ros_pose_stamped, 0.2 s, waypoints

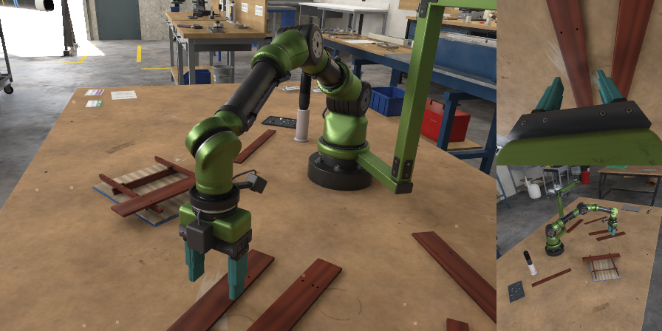R 396 408 50, -1 -1 -100, -71 70 0, 64. Camera 472 912 459, -22 -89 -40, -97 23 2
pose: {position: {x: 0.3958, y: 0.4080, z: 0.0503}, orientation: {x: 0.386, y: -0.922, z: 0.002, w: 0.004}}
gripper: {position: 0.0639}

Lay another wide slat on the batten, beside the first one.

pose: {position: {x: 0.3958, y: 0.4092, z: 0.0445}, orientation: {x: 0.387, y: -0.922, z: 0.001, w: 0.003}}
